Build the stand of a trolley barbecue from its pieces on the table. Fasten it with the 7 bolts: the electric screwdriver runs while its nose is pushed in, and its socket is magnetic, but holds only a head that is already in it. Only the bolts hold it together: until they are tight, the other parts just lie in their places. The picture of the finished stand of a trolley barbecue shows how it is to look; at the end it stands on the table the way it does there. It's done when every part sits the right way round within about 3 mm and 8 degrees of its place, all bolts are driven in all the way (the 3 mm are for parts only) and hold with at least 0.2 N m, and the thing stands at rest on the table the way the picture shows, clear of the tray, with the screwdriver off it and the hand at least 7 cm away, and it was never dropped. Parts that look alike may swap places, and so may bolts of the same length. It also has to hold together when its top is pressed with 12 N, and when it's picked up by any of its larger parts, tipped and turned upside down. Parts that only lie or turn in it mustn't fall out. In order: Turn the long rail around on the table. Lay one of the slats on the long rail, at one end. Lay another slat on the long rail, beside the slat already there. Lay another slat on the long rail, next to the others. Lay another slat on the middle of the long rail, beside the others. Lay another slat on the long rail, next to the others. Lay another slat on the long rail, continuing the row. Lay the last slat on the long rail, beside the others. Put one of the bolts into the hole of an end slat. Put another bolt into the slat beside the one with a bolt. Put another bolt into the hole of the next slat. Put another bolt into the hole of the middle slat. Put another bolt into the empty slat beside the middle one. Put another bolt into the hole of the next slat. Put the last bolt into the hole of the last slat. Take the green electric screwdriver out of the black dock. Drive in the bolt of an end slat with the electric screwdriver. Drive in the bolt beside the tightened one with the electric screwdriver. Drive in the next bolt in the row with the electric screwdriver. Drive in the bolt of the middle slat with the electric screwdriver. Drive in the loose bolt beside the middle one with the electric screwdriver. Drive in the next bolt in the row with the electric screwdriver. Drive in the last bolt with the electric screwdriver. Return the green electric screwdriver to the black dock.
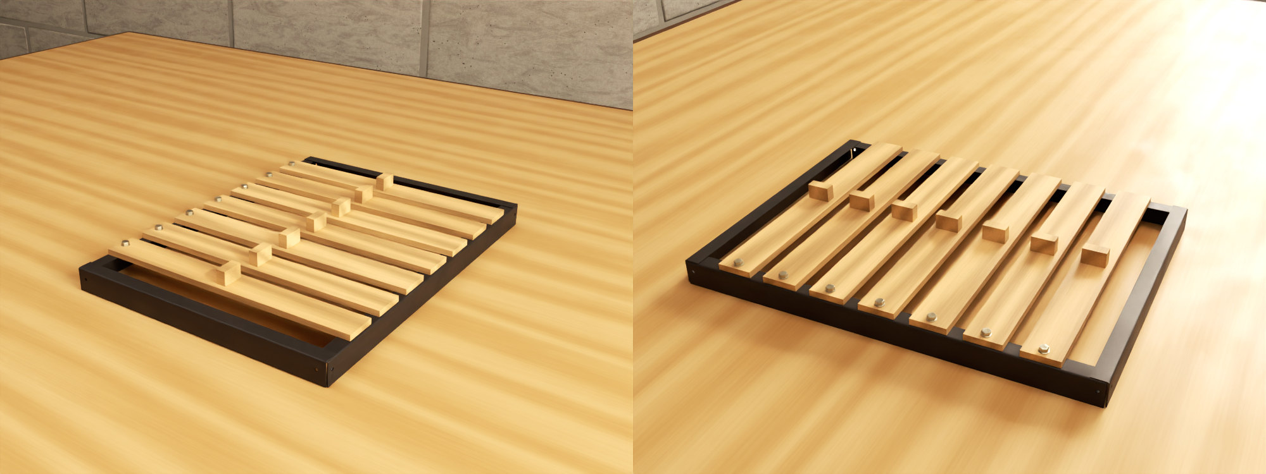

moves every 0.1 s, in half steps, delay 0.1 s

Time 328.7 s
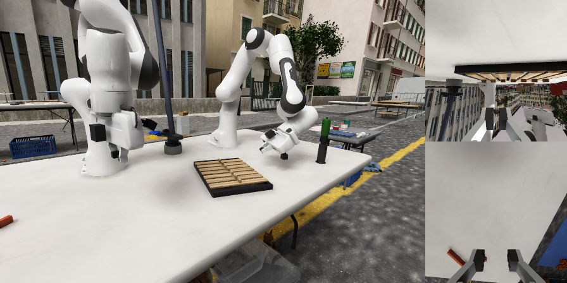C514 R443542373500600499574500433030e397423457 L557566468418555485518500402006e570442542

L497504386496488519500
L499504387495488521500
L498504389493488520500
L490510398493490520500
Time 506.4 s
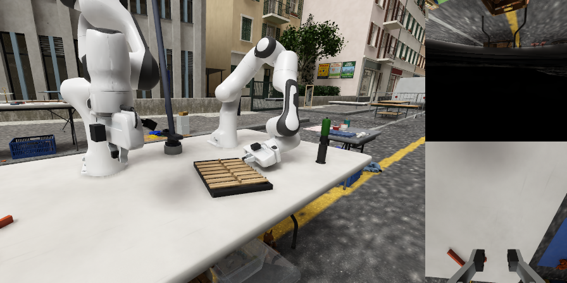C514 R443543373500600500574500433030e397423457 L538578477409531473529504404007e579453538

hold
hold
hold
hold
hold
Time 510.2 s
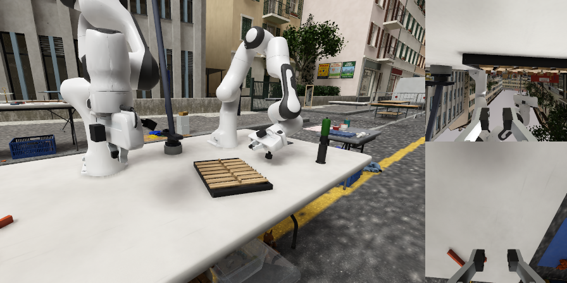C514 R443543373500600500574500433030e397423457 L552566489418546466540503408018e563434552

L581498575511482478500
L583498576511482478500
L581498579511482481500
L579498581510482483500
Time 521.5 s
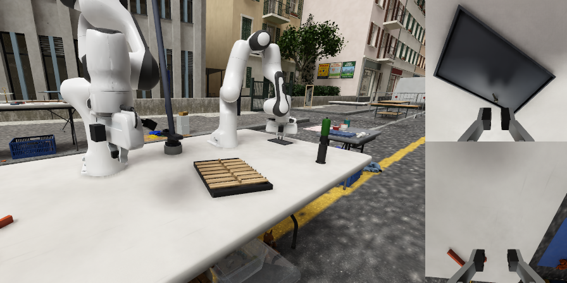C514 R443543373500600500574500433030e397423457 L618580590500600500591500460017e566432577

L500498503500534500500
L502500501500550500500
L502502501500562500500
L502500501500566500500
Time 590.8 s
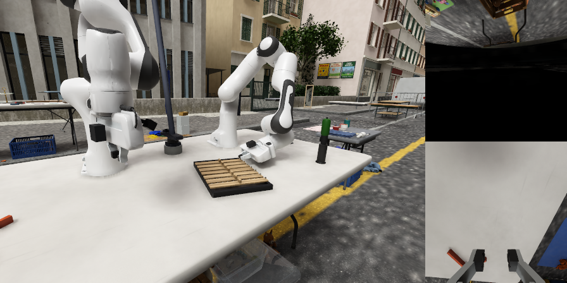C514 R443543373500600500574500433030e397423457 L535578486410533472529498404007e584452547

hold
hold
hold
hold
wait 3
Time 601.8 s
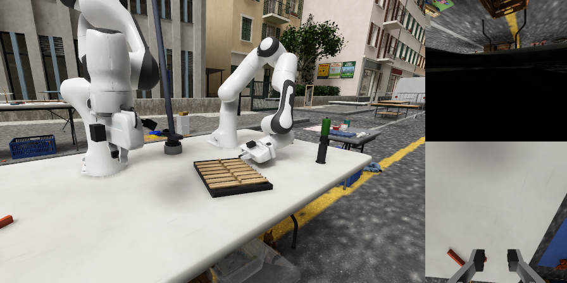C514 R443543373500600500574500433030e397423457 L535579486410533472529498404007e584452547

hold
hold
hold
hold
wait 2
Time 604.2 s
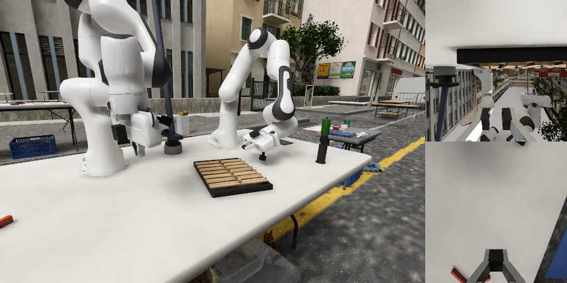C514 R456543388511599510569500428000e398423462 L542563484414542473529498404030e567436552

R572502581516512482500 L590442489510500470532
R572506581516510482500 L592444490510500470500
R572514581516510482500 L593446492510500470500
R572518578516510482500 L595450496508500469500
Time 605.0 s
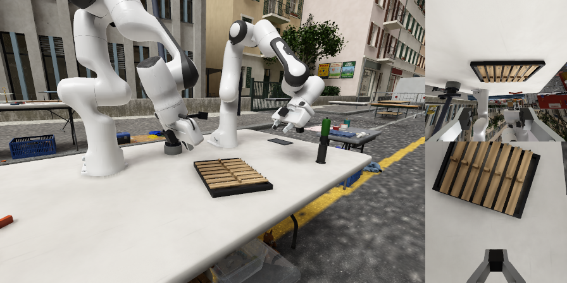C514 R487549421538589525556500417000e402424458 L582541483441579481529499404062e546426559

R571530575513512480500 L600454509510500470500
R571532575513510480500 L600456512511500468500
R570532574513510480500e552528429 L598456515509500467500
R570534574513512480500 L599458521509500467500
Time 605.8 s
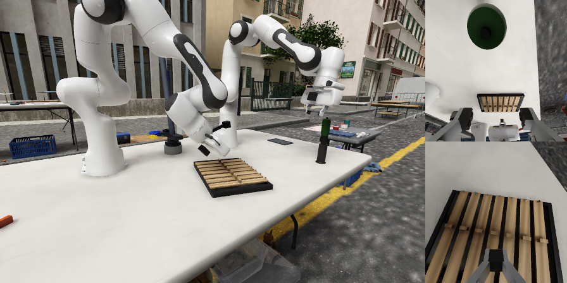C514 R514566449565570529542499409000e426438435 L624524491482598494528500404062e546425561

R509556512502502497500 L589480534509500472500
R502536501 L573490529508500476500
R498516499 L547508520505500484500
R498504499 L521520508502500491500
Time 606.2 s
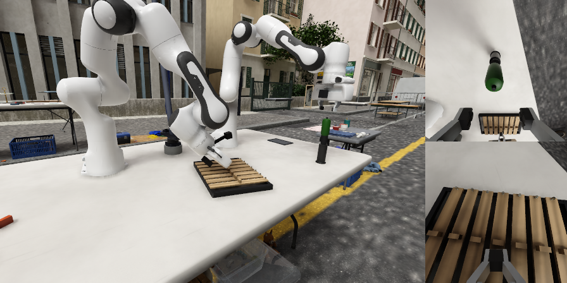C514 R516574451566569529541499409000e432444432 L640522497498600500529500404062e550426562

L506516502
hold
hold
hold
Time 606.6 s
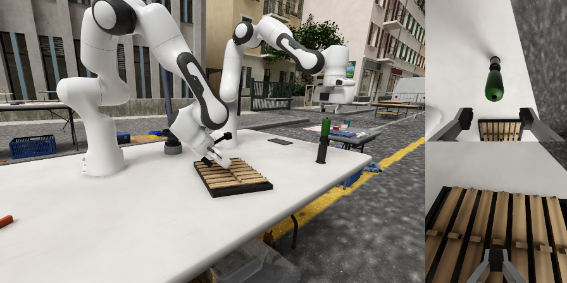C514 R516574451566569529541500409000e432443432 L640524497500600500529500404062e551427562

hold
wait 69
L500510500501500498500
L499524502502500497500
L499538502502500497500
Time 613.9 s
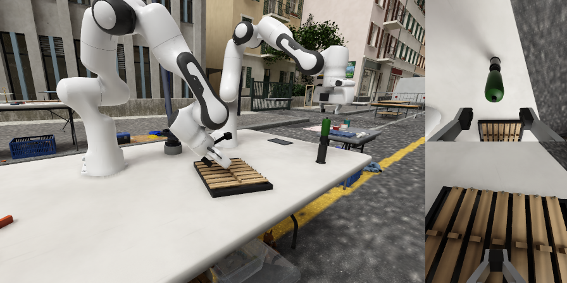C514 R516574451566569529541500409000e432443432 L640526497501600500529500404062e552427561

L500544500
L500546500e525508503
L499544502
L500534503
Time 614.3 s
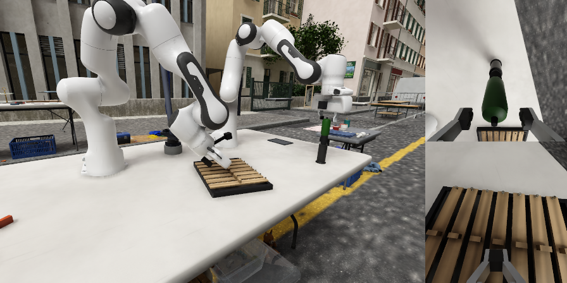C514 R516574451566569529541500409000e432443432 L640534498501600501529501404062e555428561

L499528502
L500516500
L498508499
L500500500
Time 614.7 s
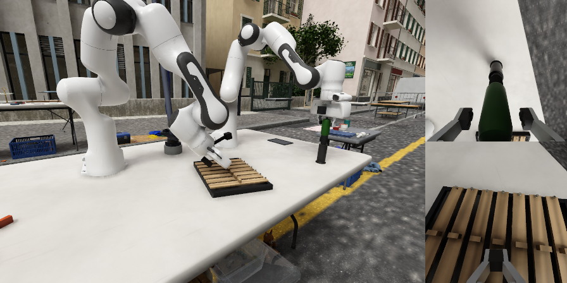C514 R516574451566569529541500409000e432443432 L640539498501600501529501404062e558429561

L500500500501500498460
L502498501501500498460
L500500500500500500460
L500500500500500500460
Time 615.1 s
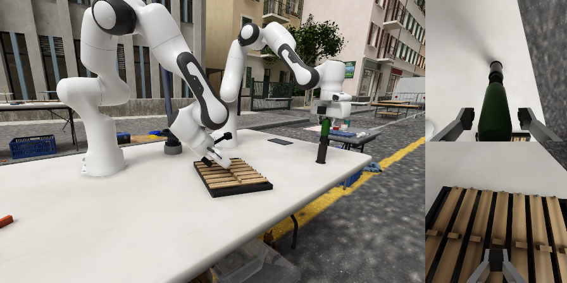C514 R516574451566569529541500409000e432443432 L640539498502600501529501404044e558429561

L500500500500500500460
L500500500500500500490
L500500500500500500490
L500500500500500500490
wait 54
R500502500 L500498500
R497508500 L500484503
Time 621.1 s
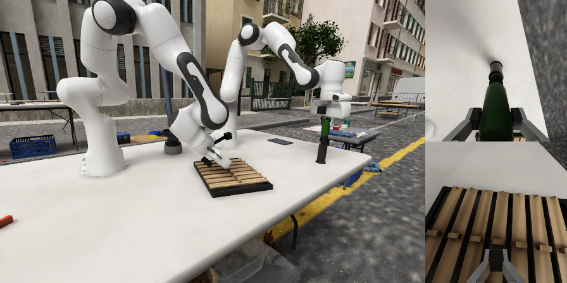C514 R516574451566569529541500409000e432443432 L640539498502600501529501404038e558429561

R496518499 L502466504499500502500
R496520499 L502438504
R497518500 L503418500499500502500
R497512500 L506404499499500502500
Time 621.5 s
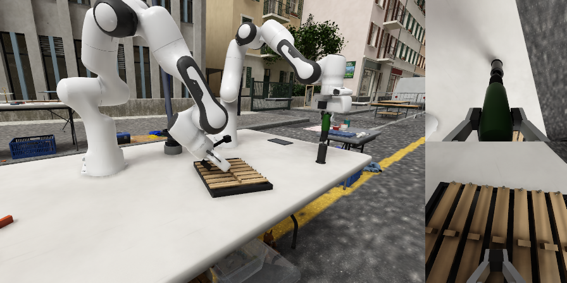C514 R515578451566569529541500409000e434445431 L640529498501600500529500404038e552427562

R497510498 L507404498498500503500
L503414480498504503500
L493430455499510502500
L476460428500518503500
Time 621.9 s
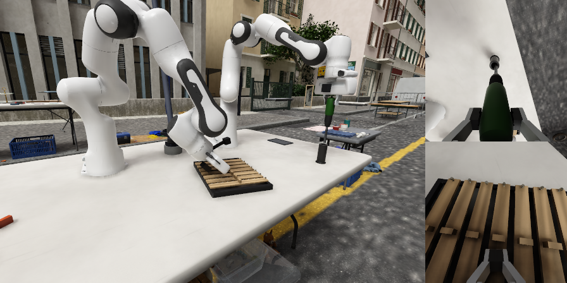C514 R515579450566569529541500409000e435446431 L640511494499600499525499403038e548426562

R500500500 L458486412500524500500
R500502500 L437504411500528500500
L422506420498528499500
R501502498 L415508427500526500500
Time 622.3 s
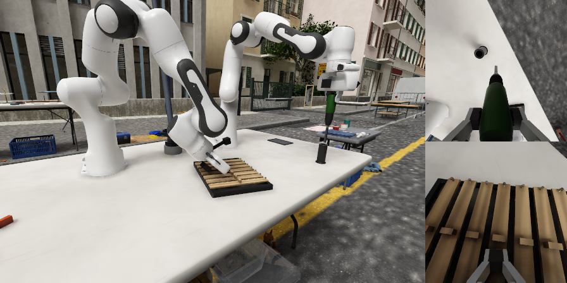C514 R515579450566569529541500409000e435446431 L628510477499600500507500400038e547426559

R501502498 L415508427500526500500
R500504500 L415508427500526500500
L416510428499526502500
R499506502 L413514429499526502500
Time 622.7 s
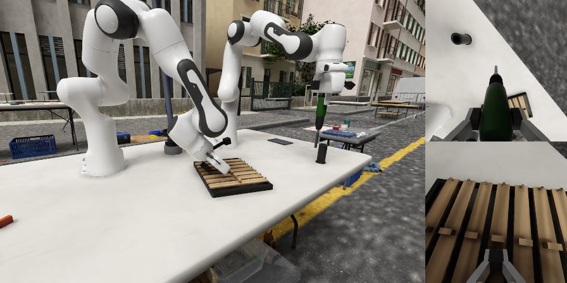C514 R515579450566569529541499409000e435446431 L610513462499600500488500401038e545426556

L413514433500526500500
L407512434500526500500e506506485
R499508502 L404508434500526500500
L404508442499526502500
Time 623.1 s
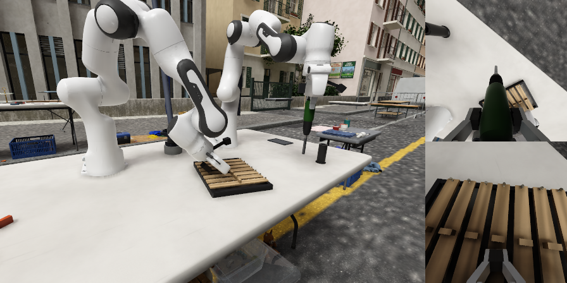C514 R515579450566569529541499409000e435446431 L591516448499600501469500405038e546427552

R499508502 L402508450499528502500
L403510456499526502500
L400514456500526500500
L411524462500520500500
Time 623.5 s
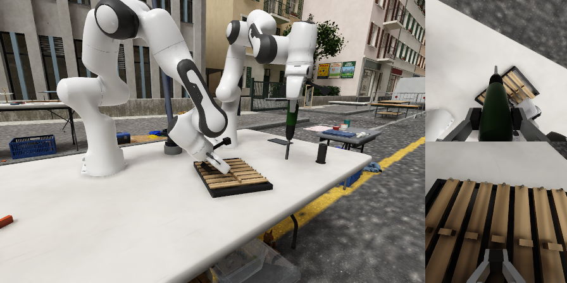C514 R515579450566569529541499409000e435446431 L570518438499600501451500413038e545428549

L421532469499514502500
L437538478499508502500
L449540482
L464538488500502500500
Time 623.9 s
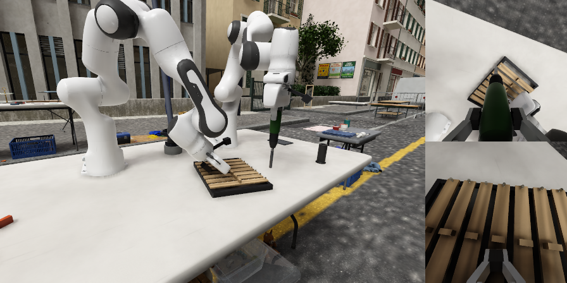C514 R515579450566569529541499409000e435446431 L556526433499600501445500416038e547431544

L473530493
L482514497
L496504499
hold
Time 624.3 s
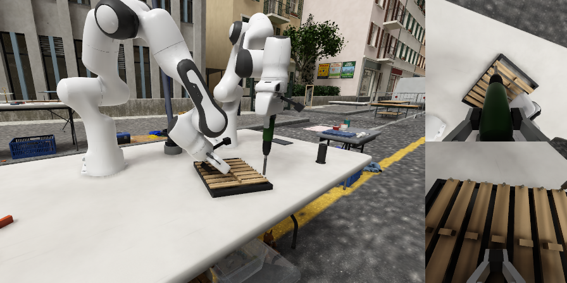C514 R515579450566569529541499409000e435446431 L552531432499600501445500417038e548432542

hold
hold
hold
hold
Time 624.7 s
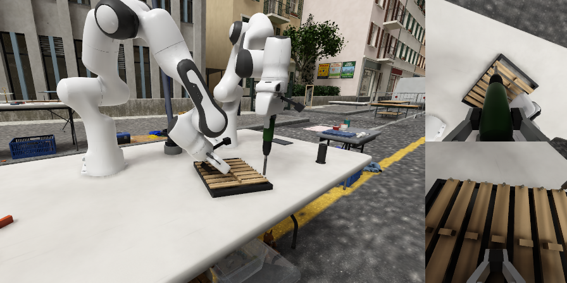C514 R515579450566569529541499409000e435446431 L552531432499600501445500417038e548432542

hold
hold
hold
hold
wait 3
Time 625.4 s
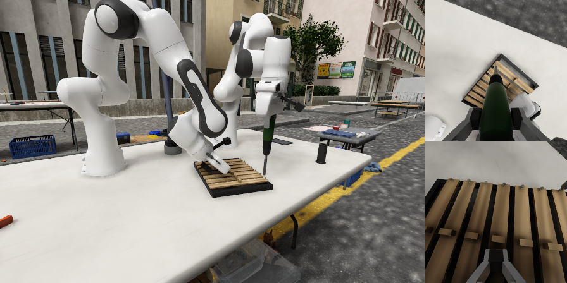C514 R515579450566569529541499409000e435446431 L553531432499600501445500417038e548432542

hold
hold
hold
hold
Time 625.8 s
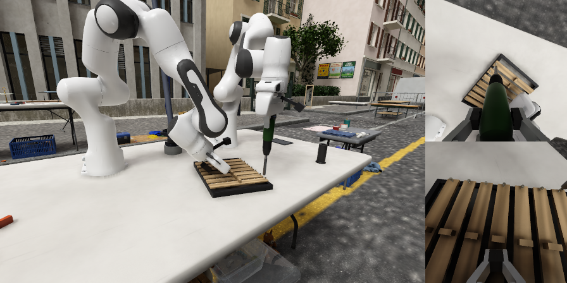C514 R515579450566569529541499409000e435446431 L553531432499600501445500417038e548432542

hold
hold
hold
hold
hold
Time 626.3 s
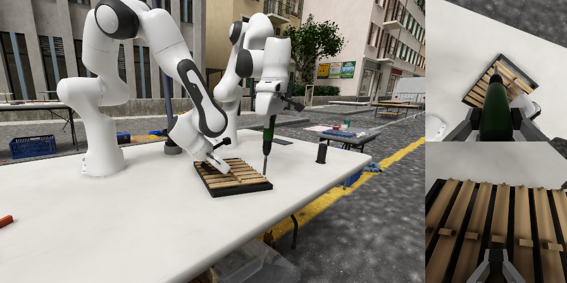C514 R515579450566569529541499409000e435446431 L553531432499600501445500417038e548432542

hold
hold
hold
hold
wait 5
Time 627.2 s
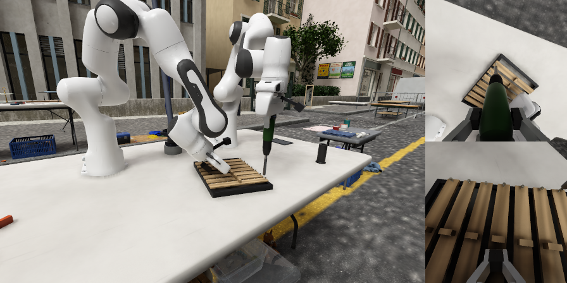C514 R515579450566569529541499409000e435446431 L553531432499600501445500417038e548432542

hold
hold
hold
hold
hold
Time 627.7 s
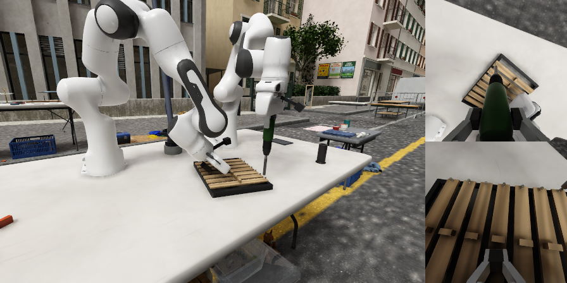C514 R515579450566569529541499409000e435446431 L553531432499600501445500417038e548432542

hold
hold
hold
hold
hold
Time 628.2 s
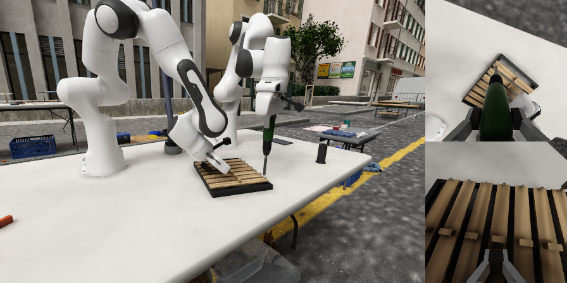C514 R515579450566569529541499409000e435446431 L553531432499600501445500417038e548432542

hold
hold
hold
hold
hold
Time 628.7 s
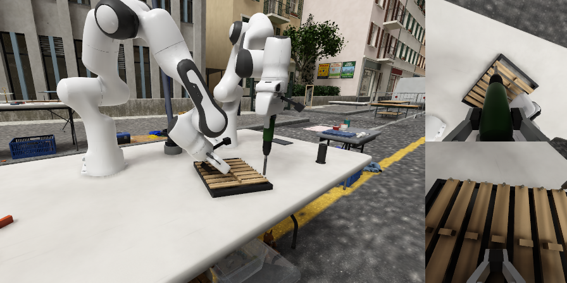C514 R515579450566569529541499409000e435446431 L553531432499600501445500417038e548432542

hold
hold
hold
hold
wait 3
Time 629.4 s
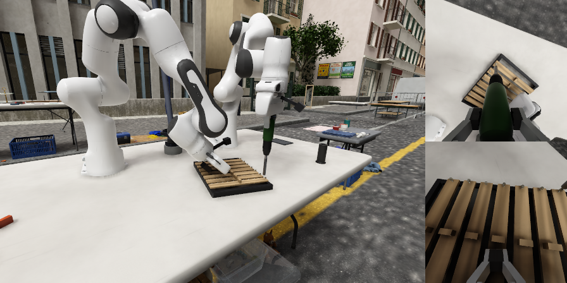C514 R515579450566569529541499409000e435446431 L553531432499600501445500417038e548432542

hold
hold
hold
hold
hold
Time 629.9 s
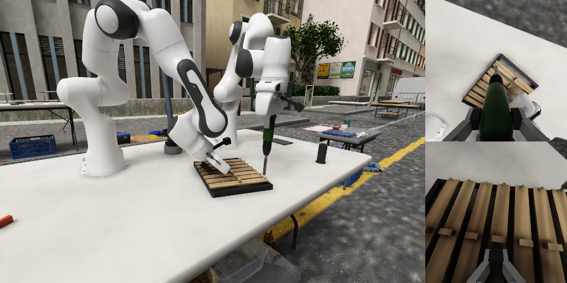C514 R515579450566569529541499409000e435446431 L553531432499600501445500417038e548432542

hold
hold
hold
hold
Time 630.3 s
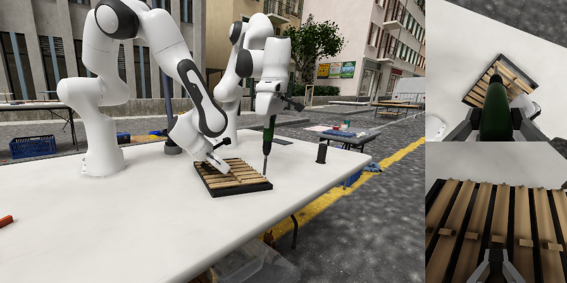C514 R515579450566569529541499409000e435446431 L553531432499600501445500417038e548432542

hold
hold
hold
hold
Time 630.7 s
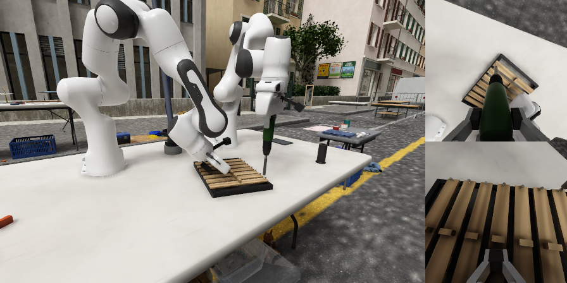C514 R515579450566569529541499409000e435446431 L553531432499600501445500417038e548432542

hold
hold
hold
hold
hold
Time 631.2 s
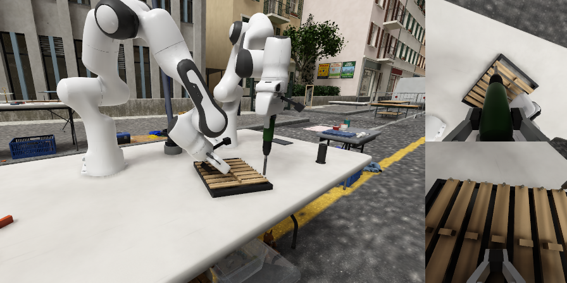C514 R515579450566569529541499409000e435446431 L553531432499600501445500417038e548432542

hold
hold
hold
hold
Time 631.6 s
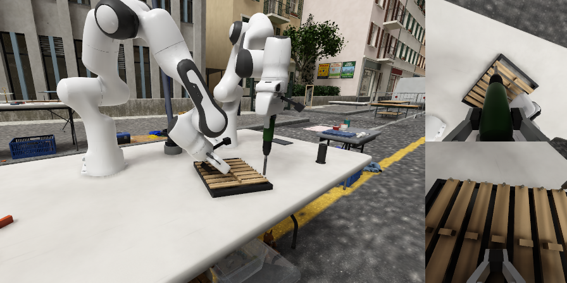C514 R515579450566569529541499409000e435446431 L553531432499600501445500417038e548432542

hold
hold
hold
hold
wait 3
